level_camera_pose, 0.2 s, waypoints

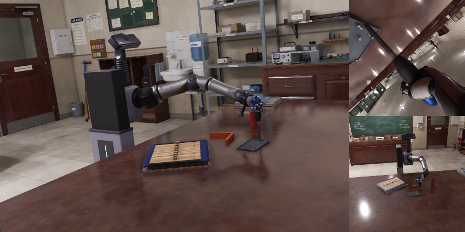R 334 363 1684, -39 11 -92, 92 4 -38, 0, tips 13 41 102, 18 48 103, 3 35 103, -10 46 101. Base. Camera 526, -2 20 98, 99 11 0
R583591671461511408592504462000t500500500i500500500m500500500r500500500 B500500500

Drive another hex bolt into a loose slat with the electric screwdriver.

R582592671461511408592504462000t500509497i499494498m500499500
